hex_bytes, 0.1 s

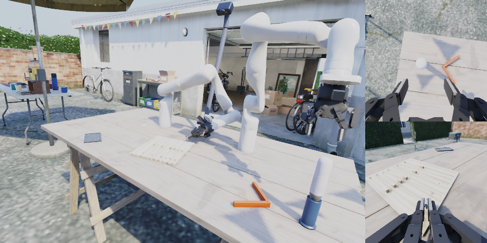R 73 414 1131, -87 43 -25, -26 3 97, 6. L 441 169 556, -16 94 -30, -87 0 49, 71. Camera 466, 2 27 96, 100 -6 0

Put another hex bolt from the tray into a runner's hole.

8207FD88180D7EA82BFFD8008008008008008002C6
